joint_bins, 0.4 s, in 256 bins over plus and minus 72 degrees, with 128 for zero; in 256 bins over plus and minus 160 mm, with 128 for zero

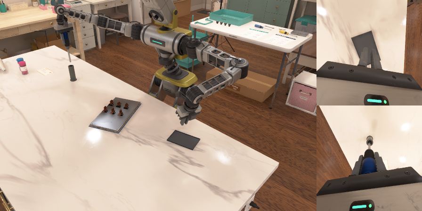R joints 101 83 -76 66 -98 114 -105, 350 -612 1048, 0 2 -100, 100 -5 0, 31. L joints 69 85 -79 100 -73 83 -97, 348 393 872, -12 -32 -94, -94 34 0, 11. Torso joints 376. Base. Camera 1246 1035 1683, -62 -56 -54, -67 74 0

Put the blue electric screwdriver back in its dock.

121 132 125 133 132 120 130 0 128 128 128 128 128 128 128 25 128 128 128 128
